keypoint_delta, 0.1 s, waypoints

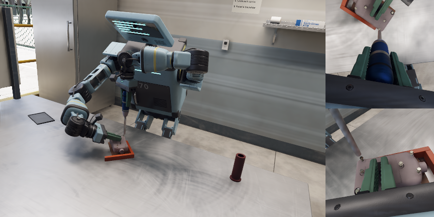R -161 551 1021, 87 37 33, 36 -1 -93, 7. L -140 385 1070, 0 100 0, -66 0 75, 33. Base. Camera 603, 3 35 94, 100 -10 0

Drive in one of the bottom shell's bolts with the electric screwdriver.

R500502500503500495498501507 L499502500523500475479500524 B500500500
